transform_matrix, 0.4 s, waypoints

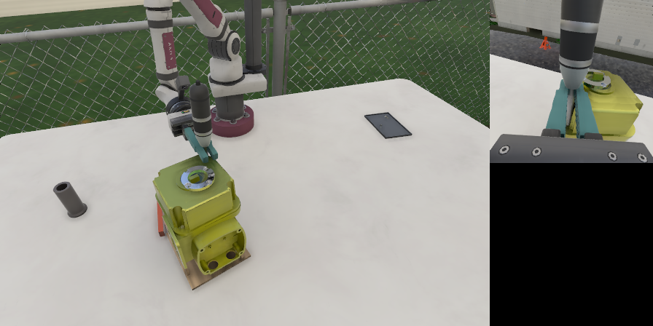R 419 -113 207, 95 27 -16, 28 -96 4, 10. Camera 866 -125 561, -74 15 -65, 22 97 -4
matrix: 0.137 0.278 0.951 0.419 0.084 -0.960 0.269 -0.113 0.987 0.042 -0.155 0.207; gripper: 0.010

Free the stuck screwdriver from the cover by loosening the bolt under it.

matrix: 0.129 0.287 0.949 0.420 0.084 -0.957 0.278 -0.113 0.988 0.044 -0.148 0.208; gripper: 0.000
